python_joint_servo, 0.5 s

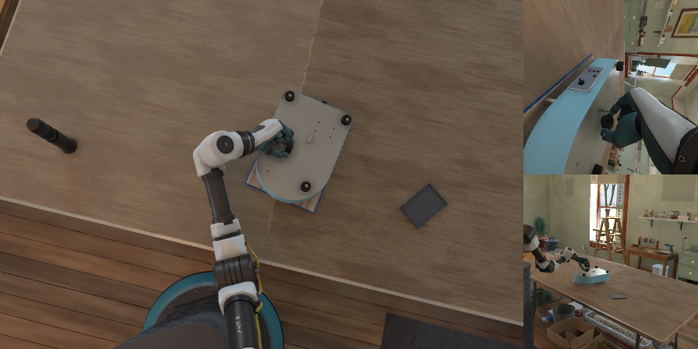R joints 37 4 62 -55 -87 18, 521 -427 104, -50 -58 -64, 77 -64 -1, 13, tips 15 26 124, 15 66 126, 6 44 74, -10 40 66, -22 40 59. Torso joints 319. Base. Camera 253 -275 1259, 18 -6 -98, -28 -96 0
arm.servo_j([0.638, 0.076, 1.090, -0.959, -1.525, 0.315])
arm.gripper.move(0.013)
arm.move_thumb(0.015, 0.026, 0.124)
arm.move_index(0.015, 0.066, 0.126)
arm.move_middle(0.006, 0.044, 0.074)
arm.move_ring(-0.010, 0.040, 0.066)
arm.move_little(-0.022, 0.040, 0.059)
torso.move(0.319)
base.move(0.000, 0.000, 0.000)

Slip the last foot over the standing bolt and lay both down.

arm.gripper.move(0.000)
arm.move_thumb(0.016, 0.035, 0.123)
arm.move_index(0.016, 0.056, 0.123)
arm.move_middle(0.006, 0.044, 0.071)
arm.move_ring(-0.010, 0.040, 0.063)
arm.move_little(-0.021, 0.040, 0.057)
